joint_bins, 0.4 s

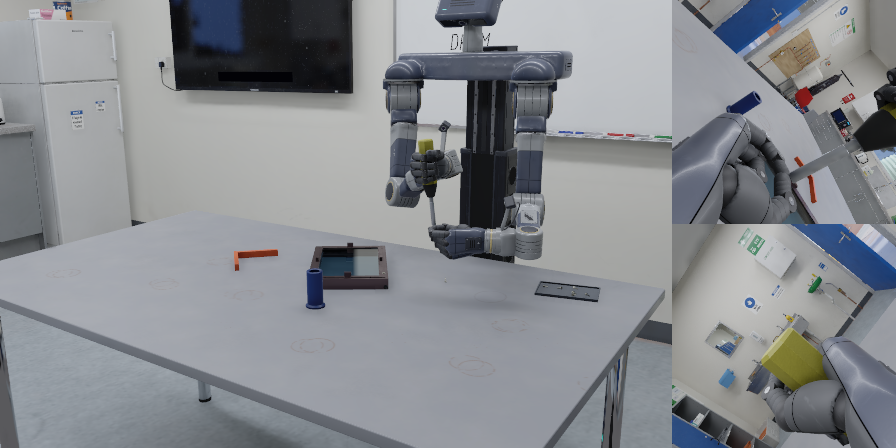R joints -34 26 -21 87 112 45 -22, 548 163 339, 64 76 11, 76 -64 6, 0, tips 36 63 103, 19 35 71, 5 34 71, -9 29 68, -21 28 67. L joints 21 20 1 64 90 -88 0, 502 126 163, -23 -97 7, -97 24 8, 0, tips 17 -42 105, 19 -50 107, 7 -45 63, -10 -43 56, -22 -42 51. Torso joints 586. Base. Camera 1998 937 602, -78 -58 -24, -59 81 -2

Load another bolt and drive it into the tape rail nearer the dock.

128 129 129 132 138 130 116 0 128 128 128 128 128 128 128 128 128 128 128 128 128 128 128 128 128 128 129 128 128 129 0 128 129 128 127 126 130 128 128 129 128 128 128 128 129 129 128 128 128 128
